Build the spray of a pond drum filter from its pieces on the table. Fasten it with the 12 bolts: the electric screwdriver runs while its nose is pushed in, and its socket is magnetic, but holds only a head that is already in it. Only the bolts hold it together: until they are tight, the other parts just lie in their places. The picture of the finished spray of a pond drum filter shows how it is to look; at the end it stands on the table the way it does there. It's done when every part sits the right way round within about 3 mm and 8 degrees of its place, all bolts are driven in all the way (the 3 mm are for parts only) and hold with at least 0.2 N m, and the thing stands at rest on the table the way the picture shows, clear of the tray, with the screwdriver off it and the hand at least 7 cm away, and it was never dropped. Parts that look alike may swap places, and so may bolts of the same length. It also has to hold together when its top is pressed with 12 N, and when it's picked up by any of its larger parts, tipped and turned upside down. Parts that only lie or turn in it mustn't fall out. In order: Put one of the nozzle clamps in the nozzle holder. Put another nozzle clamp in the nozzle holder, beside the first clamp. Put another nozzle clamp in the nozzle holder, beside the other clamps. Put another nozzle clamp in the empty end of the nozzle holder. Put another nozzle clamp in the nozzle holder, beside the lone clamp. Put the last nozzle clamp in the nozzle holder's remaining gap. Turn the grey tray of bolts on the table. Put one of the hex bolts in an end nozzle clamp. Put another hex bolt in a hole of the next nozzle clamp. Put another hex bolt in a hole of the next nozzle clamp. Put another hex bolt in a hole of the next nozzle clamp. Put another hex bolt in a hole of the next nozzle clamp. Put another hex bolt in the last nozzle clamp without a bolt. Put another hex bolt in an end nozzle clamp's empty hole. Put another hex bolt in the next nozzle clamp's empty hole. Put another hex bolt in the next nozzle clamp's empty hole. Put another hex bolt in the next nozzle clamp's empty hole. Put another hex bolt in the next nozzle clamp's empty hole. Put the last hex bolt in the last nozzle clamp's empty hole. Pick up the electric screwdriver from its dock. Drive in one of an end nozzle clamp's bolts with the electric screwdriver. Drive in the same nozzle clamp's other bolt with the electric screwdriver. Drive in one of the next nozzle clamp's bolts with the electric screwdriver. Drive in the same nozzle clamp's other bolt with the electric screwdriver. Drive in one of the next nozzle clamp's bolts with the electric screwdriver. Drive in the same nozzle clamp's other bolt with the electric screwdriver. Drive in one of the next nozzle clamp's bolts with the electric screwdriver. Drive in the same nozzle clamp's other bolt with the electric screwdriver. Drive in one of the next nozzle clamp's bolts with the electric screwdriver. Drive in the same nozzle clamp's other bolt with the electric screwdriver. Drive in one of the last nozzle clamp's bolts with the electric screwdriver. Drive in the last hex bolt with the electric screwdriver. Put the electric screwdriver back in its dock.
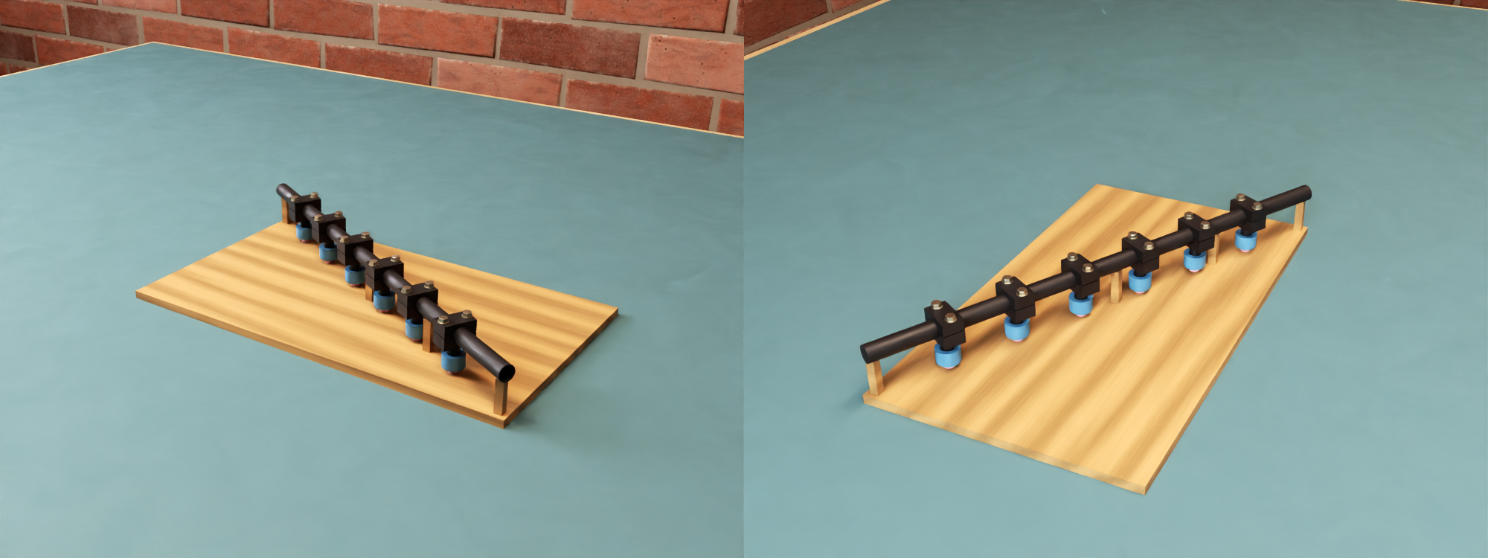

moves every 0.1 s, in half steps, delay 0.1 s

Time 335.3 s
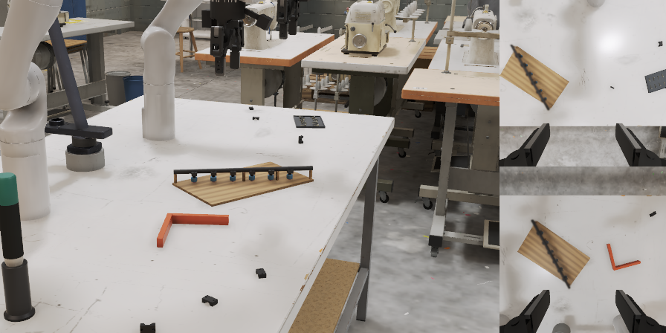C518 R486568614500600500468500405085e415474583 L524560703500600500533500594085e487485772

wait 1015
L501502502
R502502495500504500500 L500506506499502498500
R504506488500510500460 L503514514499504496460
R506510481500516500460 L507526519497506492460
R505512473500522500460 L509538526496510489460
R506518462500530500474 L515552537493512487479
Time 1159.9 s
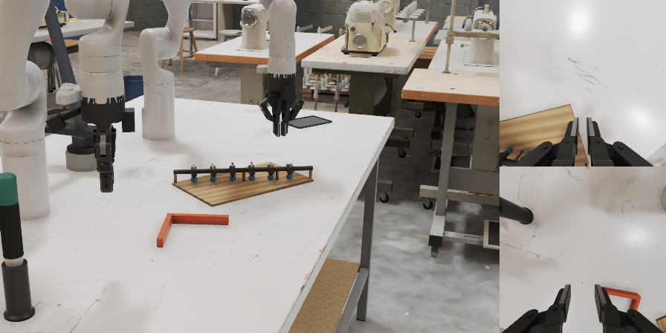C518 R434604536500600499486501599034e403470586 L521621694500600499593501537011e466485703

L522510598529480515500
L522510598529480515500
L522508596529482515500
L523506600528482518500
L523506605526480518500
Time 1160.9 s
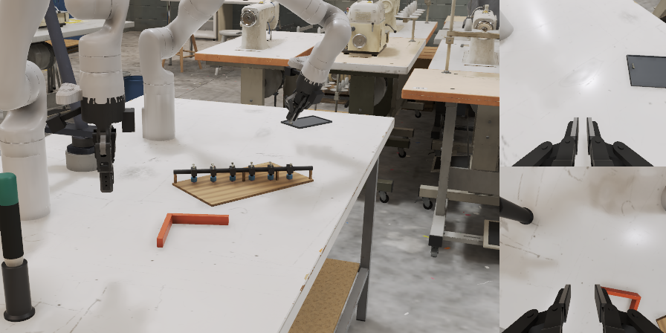C518 R434604536500600499486501599034e403470586 L532624746465585539575500566011e498512696

L522520598521482522500
L523520600521482522500
L521522601521480522500
L517524596519482523500
L514522586514484521500
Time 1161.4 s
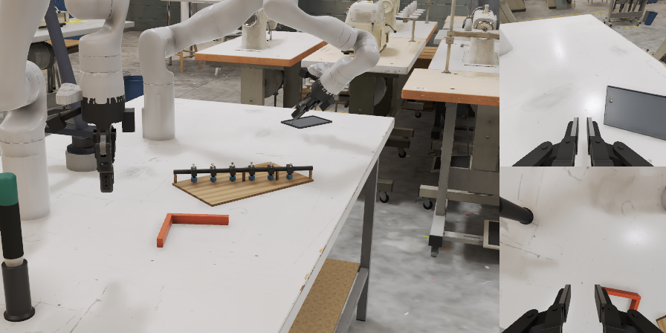C518 R434604536500600499486501599034e403470586 L538629772442568545562500578011e521538708

L510524569511488517500
L504522554508490512500
L501522532505494509500
L499514520
L500510506
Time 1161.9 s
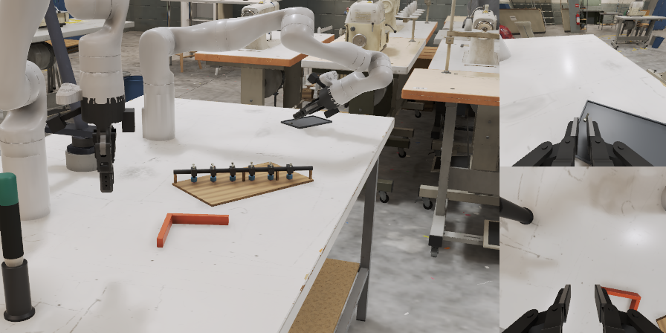C518 R434604536500600499486501599034e403470586 L540634788429555544553500585011e532557725

hold
hold
L499500498
hold
hold
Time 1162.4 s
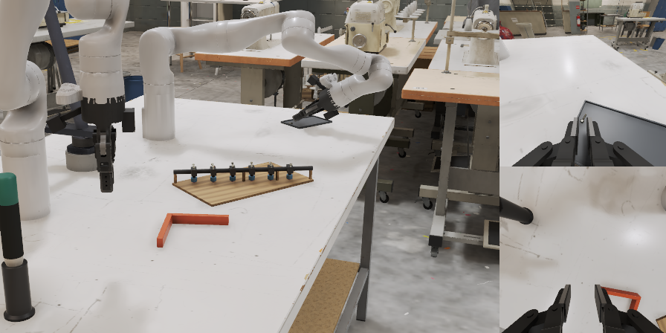C518 R434604536500600499486501599034e403470586 L540635789429554544553501585011e533559725

hold
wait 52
L497500503500502500500
L491502505500506500500
L486502507500512500500
L483504511500516500500
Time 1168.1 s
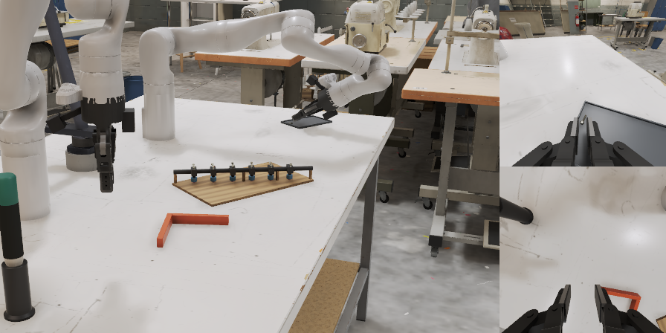C518 R434604536500600499486501599034e403470586 L539635790429554545554501584011e532558724

L485504512500514500500
L490506508
L498508501
L502506499
L503506501
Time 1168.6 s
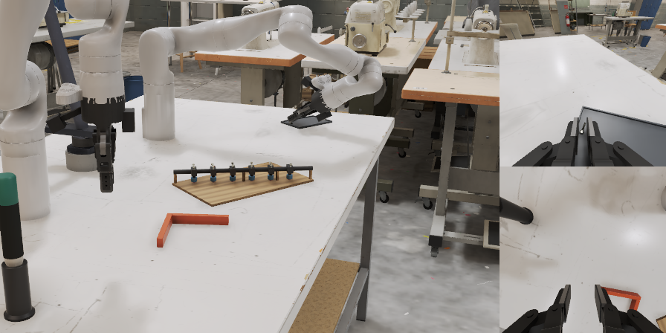C518 R434604536500600499486501599034e403470586 L536637792433554551561501579011e530555718

L503502503
L501502504
L502502506
L502502506
L504502505
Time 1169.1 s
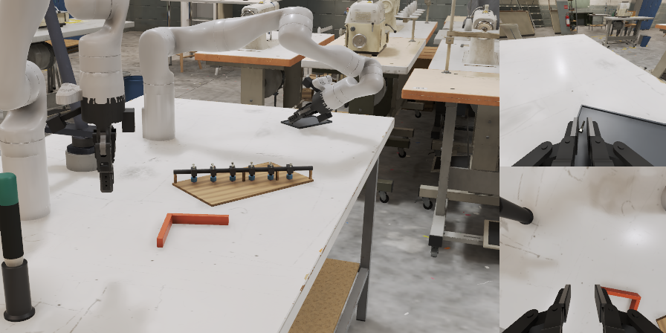C518 R434604536500600499486501599034e403470586 L537637792433554551561501579012e530556719

L503504503
hold
L501502504
L503502503
L504502505
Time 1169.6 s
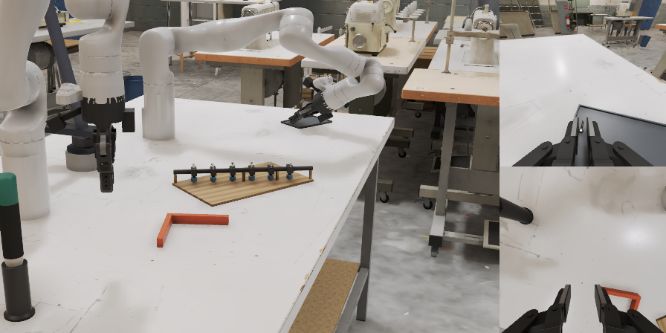C518 R434604536500600499486501599034e403470586 L537638793433554551561501579011e531556720

hold
L503500503
L503500503
L503498501
L502498499
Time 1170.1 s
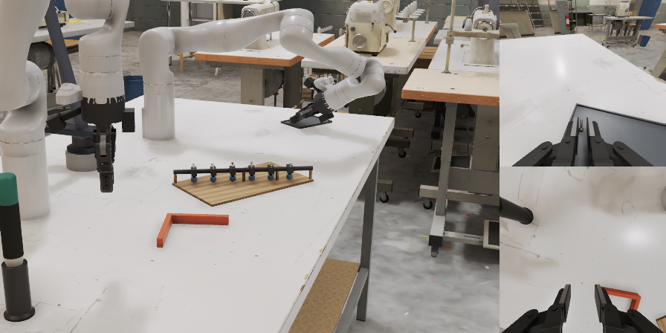C518 R434604536500600499486501599034e403470586 L538638794433554551561501579011e531557721

L501500497
L499500496
hold
hold
hold
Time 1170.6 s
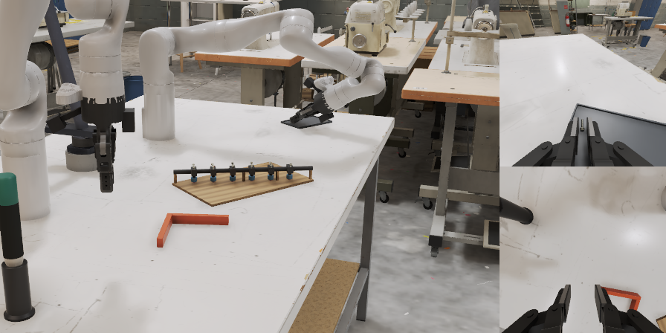C518 R434604536500600499486501599034e403470586 L538638793433554551561501579011e531557720

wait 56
L498500501
L498502501
L498504501500498500500
L498504501
L498504501
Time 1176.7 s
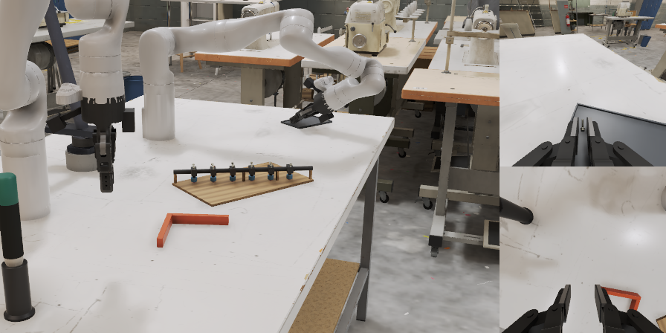C518 R434604536500600499486501599034e403470586 L538638793433554551561501579011e531557721

L498504501
hold
L498504501500500500494
L498504501500500500494
L498504501500500500494
L499500498
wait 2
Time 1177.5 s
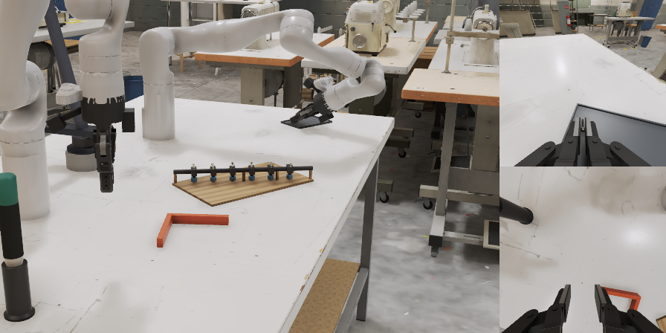C518 R434604536500600499486501599034e403470586 L538638793433554551561500580006e531557721

L498504501
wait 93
L498500501
L497496499
L497488492499500496500
L500480481496504495500
L500474464492508490500
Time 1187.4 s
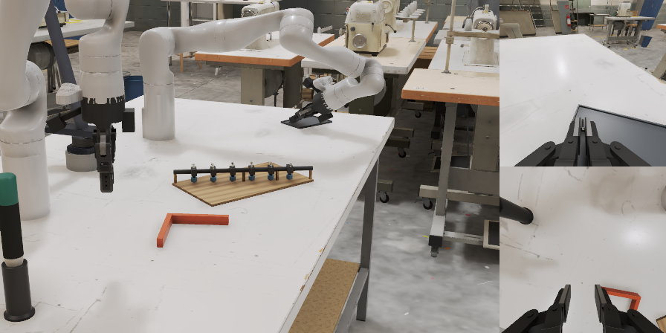C518 R434604536500600499486501599034e403470586 L537638793433555551561500580006e531556720

L496472446489510487500
L495468425485512482500
L491470410483516481500
L488474402482518479500
L487478398479518478500
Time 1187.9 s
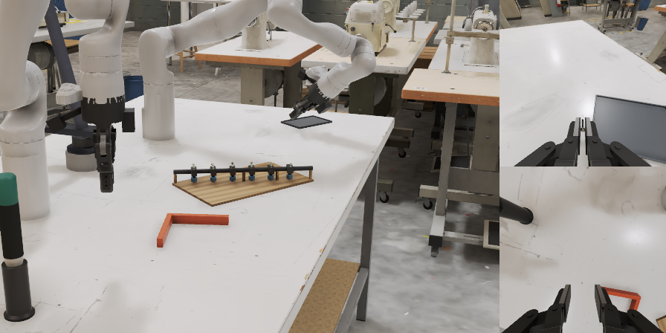C518 R434604536500600499486501599034e403470586 L536631778446568550568500573006e520536707

L487480398477518478500e418400466
L489480398478518480500
L487482398476518481500
L486484397476518481500
L488486400476516481500
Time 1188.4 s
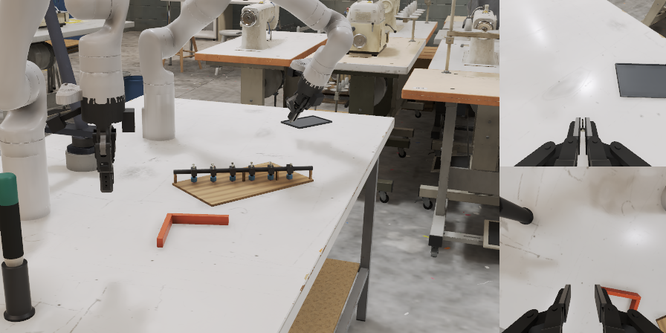C518 R434604536500600499486501599034e403470586 L533626751468585542579500561006e498512697

L488488394474518482500
L492488395473518484500
L495488391473518484500
L494490394474518486500
L492488395472518487500
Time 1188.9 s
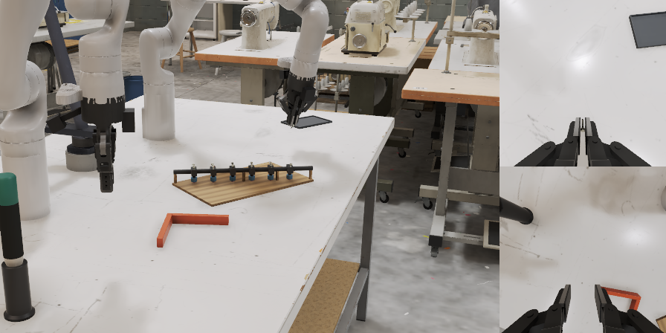C518 R434604536500600499486501599034e403470586 L530623724488596524588499548006e480496698

L493490396472516487500
L492494395472516487500
L489496393470518487500
L487494392471518489500
L485498393469518490500
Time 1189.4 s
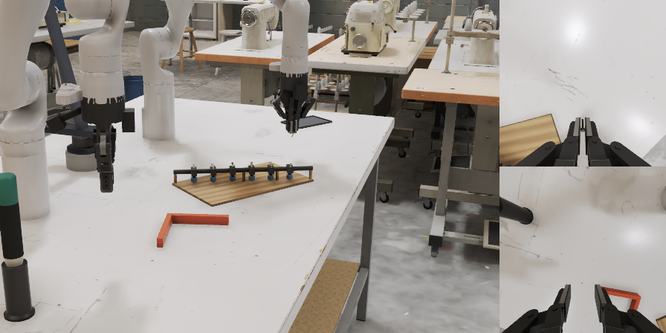C518 R434604536500600499486501599034e403470586 L528621697502600501594498533006e470487703

L483504393469518492500
L487502398469516492500
L490498400469516492500
L494500413472514493500
L496506429475512496500
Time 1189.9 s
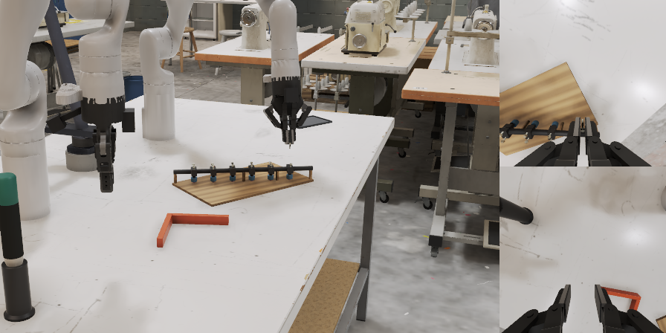C518 R434604536500600499486501599034e403470586 L524621669507596474598498519006e471484708

L497514450482510498500
L499516467487506498500
L500516481
L502514495
L500510500498502501500
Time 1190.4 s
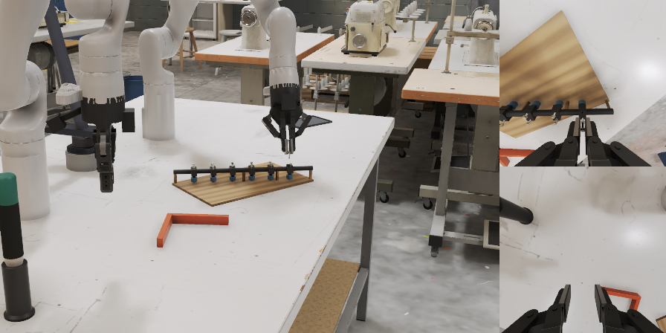C518 R434604536500600499486501599034e403470586 L523624656507592461599497512006e478487711

hold
hold
L502500499
hold
hold
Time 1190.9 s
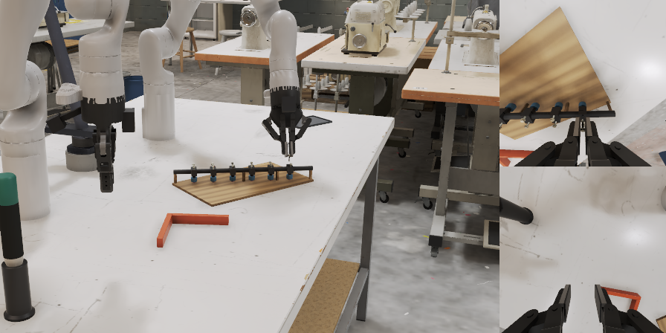C518 R434604536500600499486501599034e403470586 L523625656507591460599498511006e480487712

hold
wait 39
L500502500
L498506501
L498510501
L498510501
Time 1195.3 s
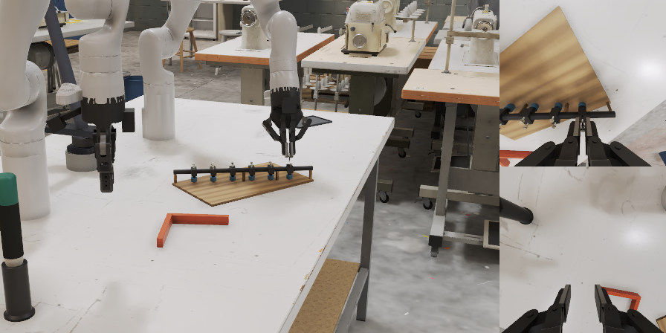C518 R434604536500600499486501599034e403470586 L523626656507591460599498511006e480488712

L500508500
L500508500
hold
L499502498
L501500497
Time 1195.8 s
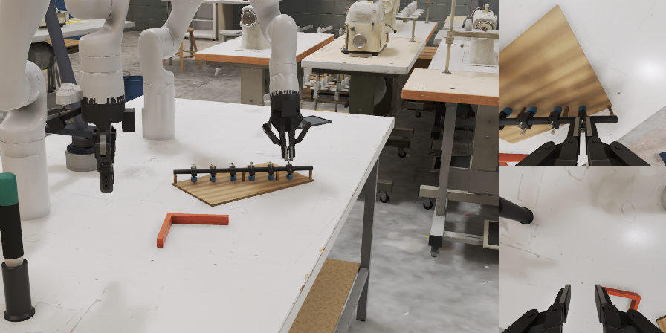C518 R434604536500600499486501599034e403470586 L523628656507591460599498511006e482489712

hold
hold
hold
L500502500
hold
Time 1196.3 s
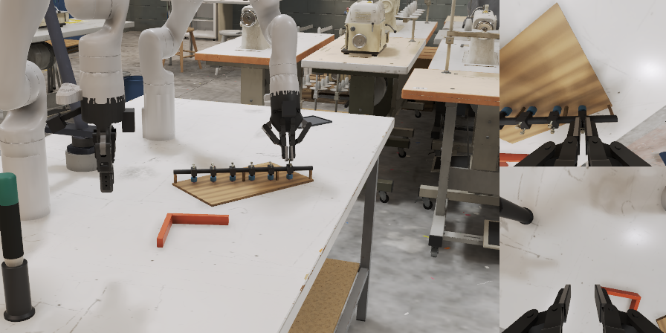C518 R434604536500600499486501599034e403470586 L523628656507591460599498511006e482489711

hold
hold
hold
hold
hold
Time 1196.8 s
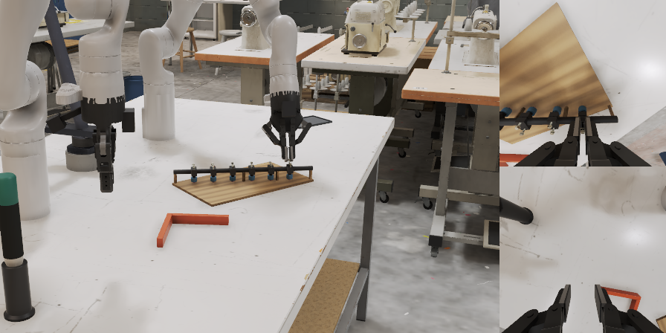C518 R434604536500600499486501599034e403470586 L523628656507591460599498511006e482489711

hold
hold
hold
hold
hold
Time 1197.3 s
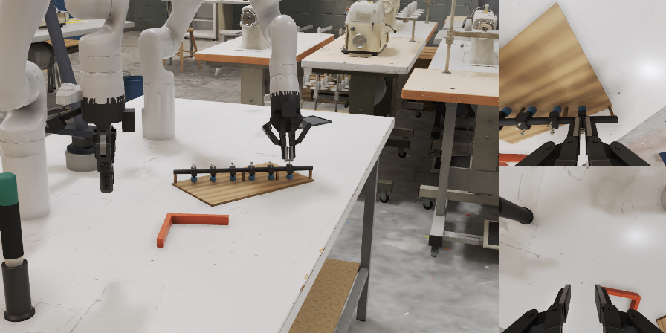C518 R434604536500600499486501599034e403470586 L523628656507591460599498511006e482489711

hold
hold
hold
hold
hold
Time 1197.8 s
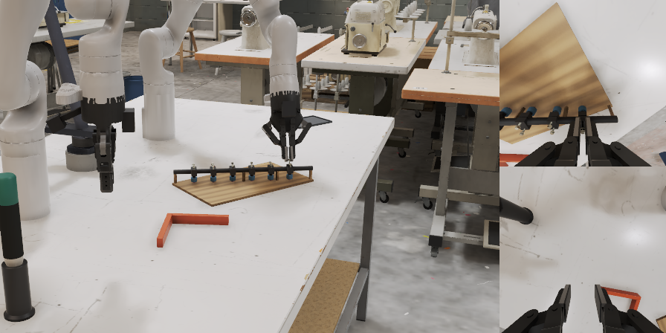C518 R434604536500600499486501599034e403470586 L523628656507591460599498511006e482489711

hold
hold
hold
hold
hold
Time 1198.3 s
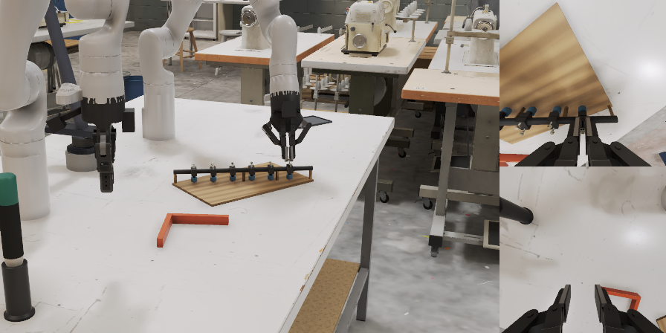C518 R434604536500600499486501599034e403470586 L523628656507591460599498511006e482489711

L498502501
L498504501
L498506501
L500506500
L500504500
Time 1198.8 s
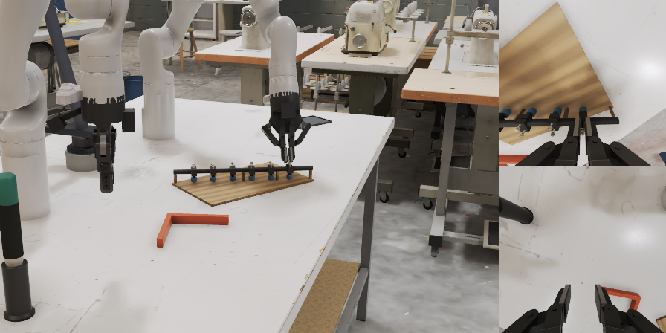C518 R434604536500600499486501599034e403470586 L523629656507591460599498511006e483489711

hold
L502502499
hold
hold
hold
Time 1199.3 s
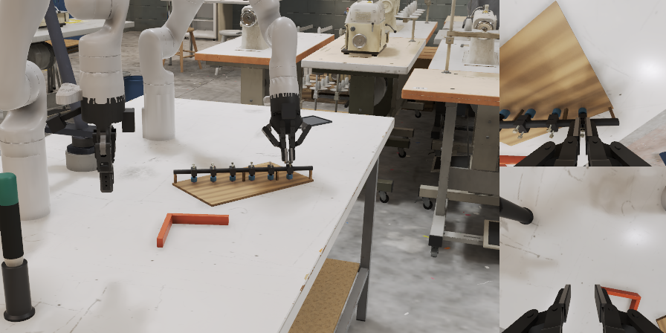C518 R434604536500600499486501599034e403470586 L523629656507591460599498511006e483490711

hold
L500502500
L500504500
hold
hold
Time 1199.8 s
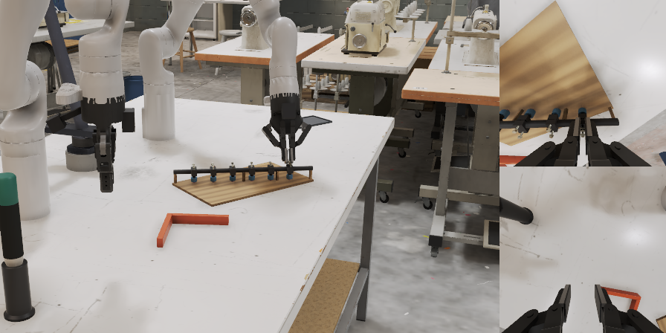C518 R434604536500600499486501599034e403470586 L523629656507591460599498511006e483490711

hold
hold
hold
hold
hold
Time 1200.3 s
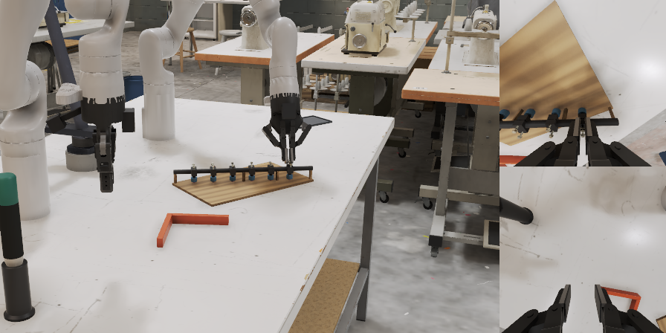C518 R434604536500600499486501599034e403470586 L523629656507591460599498511006e483490712

hold
hold
hold
hold
hold
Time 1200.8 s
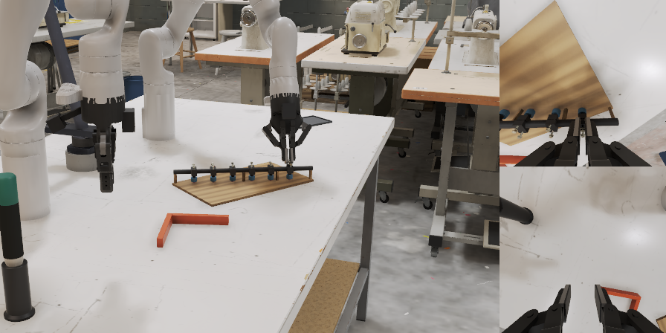C518 R434604536500600499486501599034e403470586 L523629656507591459599498511006e483490712

hold
hold
hold
hold
hold
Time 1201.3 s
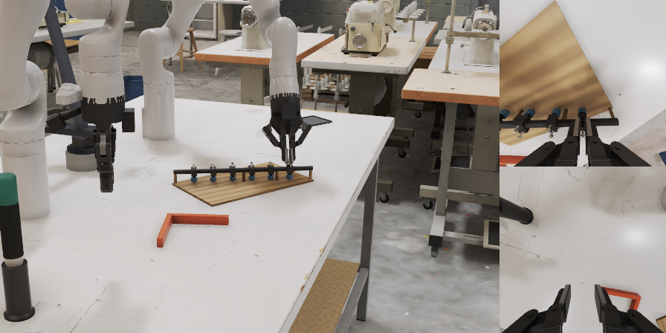C518 R434604536500600499486501599034e403470586 L523629656507591459599498511006e483490712

hold
hold
hold
hold
hold
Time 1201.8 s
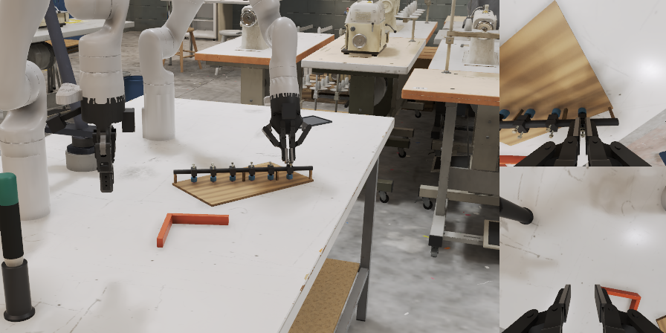C518 R434604536500600499486501599034e403470586 L523629656507591459599498511006e483490712

hold
hold
hold
hold
hold
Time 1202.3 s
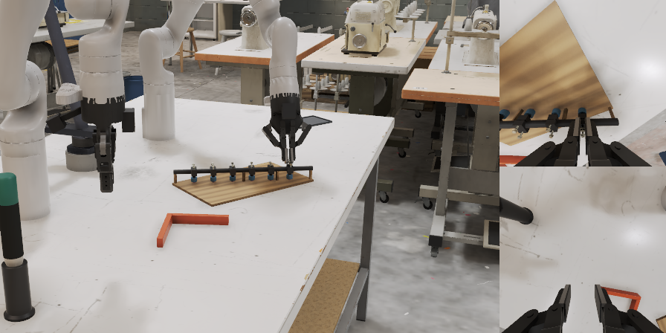C518 R434604536500600499486501599034e403470586 L523629656507591459599498511006e483490712

hold
hold
hold
hold
hold
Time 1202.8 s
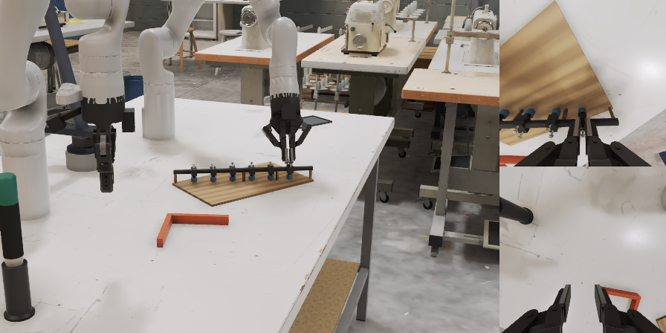C518 R434604536500600499486501599034e403470586 L523629656507591459599498511006e483490712

hold
hold
hold
hold
hold
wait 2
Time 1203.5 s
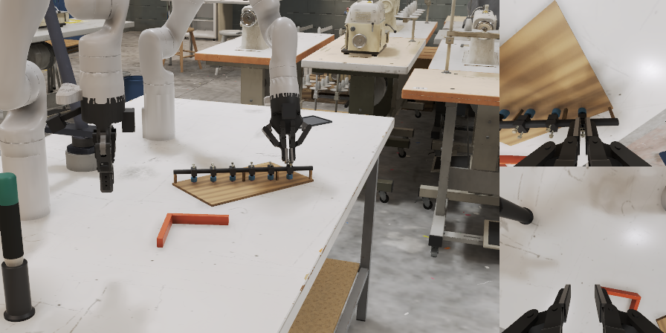C518 R434604536500600499486501599034e403470586 L523629656507591459599498511006e483490712

hold
L500504500500500500505
hold
hold
hold
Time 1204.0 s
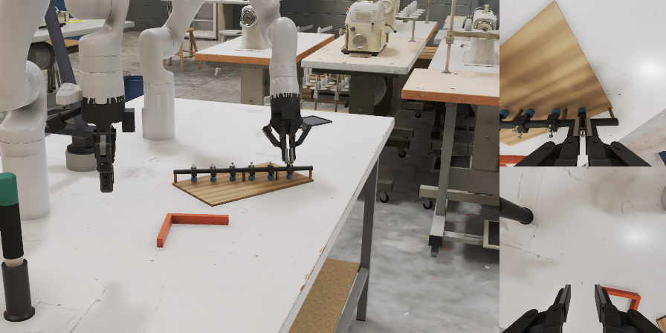C518 R434604536500600499486501599034e403470586 L524629656507591459599497511008e484490712

hold
hold
hold
hold
hold
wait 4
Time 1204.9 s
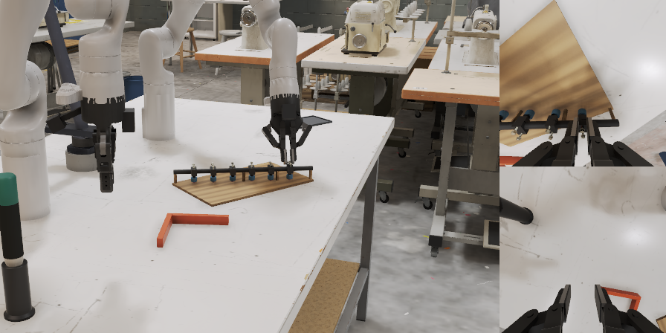C518 R434604536500600499486501599034e403470586 L523630656507591459599497511011e484490712

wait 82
R499500498501500502500 L500498500
R500500494499500504500 L500492500
R499502485499500509528 L500486500
R496502476498498513500 L498482501503504501500
R492502465499498520500 L497480503504510501500
R488502455496498525500 L495480504506518500500
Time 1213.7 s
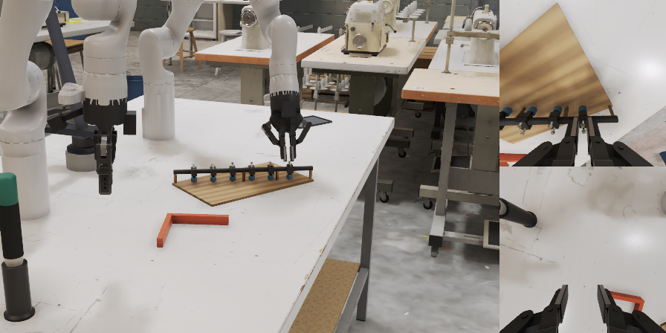C518 R433604533495600499485501599053e408472585 L523628656506591460599498510011e482489711

R486504450496498529500e580534486 L492486503511524500500
R487504447496498531500 L492492503513530500500
R487506445494498532500 L494498506515534499500
R489510445494498532500 L493502511515536499500
R487514445494498532500 L493502509515536499500
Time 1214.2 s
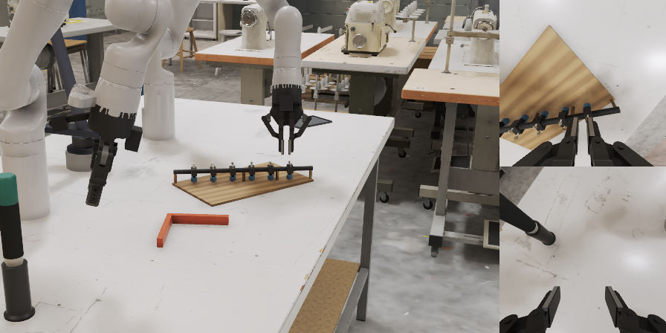C518 R430605520470595495484500599062e427480581 L522624657498595468599497487011e478488708

R486516443494498532500 L494502508514536497500
R482516445494498532500 L494502506513536495500
R483518447494498532500 L491500505513536495500
R483518447494498532500 L492500507513536495500
R486518443494498532500e572584474 L494500508513538493500
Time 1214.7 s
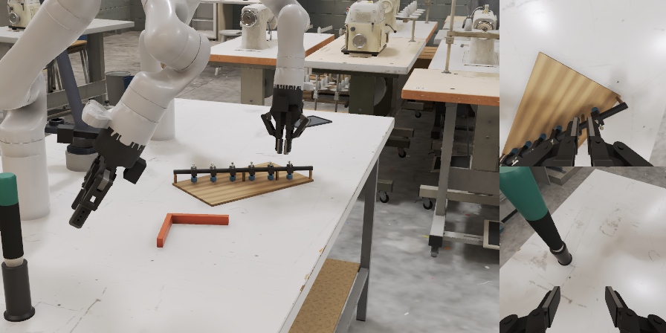C518 R426608506445583490482500598062e447496573 L520624660493598481590498456011e478490703

R485516446494498530500 L494500506512538492500
R481518454494498525500 L496502508512536492500
R478516463494498519500 L496502506511536490489
R480514473497500514500 L495504510511536490500
R485508482 L492502507509536488500
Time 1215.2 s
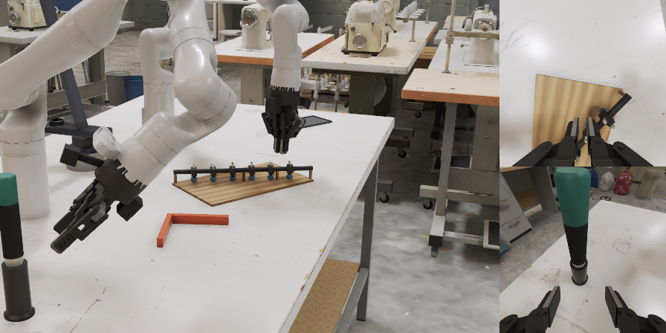C518 R421613494427567486481500598062e461514567 L519624662496600493570498428011e475491700

R487504492499500504500 L494500506509536488500
R490500497 L491500505509536488500
R496500501500498500500 L494502506508536487500
L494502506506536487500
R502500499 L496500506506536487500
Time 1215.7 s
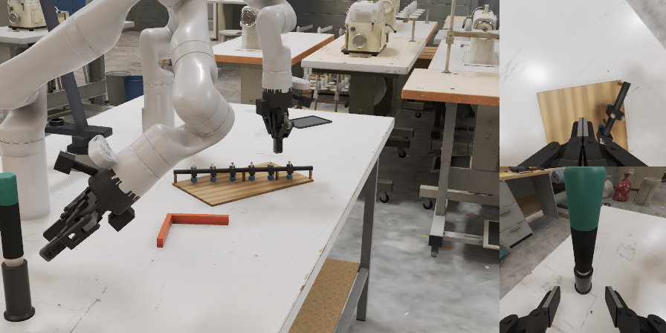C518 R419614491425564485481500598062e462517565 L517625664505600501542499409000e470490698

L494500506503536486500
L493502505503536486500
L496502506503536486500
L493500505501536485500
L494500506501536485500
